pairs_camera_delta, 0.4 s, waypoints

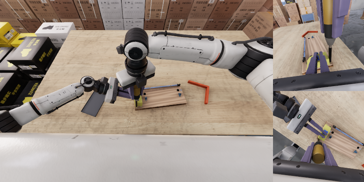R -1 16 494, 0 51 86, 87 -42 25, 34. L 2 28 599, 91 23 35, -2 85 -52, 10. Base. Camera 602, 0 -52 -85

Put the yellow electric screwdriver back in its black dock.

R: position x=+0 y=-18 z=-28 grip=-10 | L: position x=+0 y=+2 z=+3 rotation rx=+0.2 ry=-0.6 rz=+0.2 grip=+1 | base forward=+0 left=+0 turn_left=+0.0
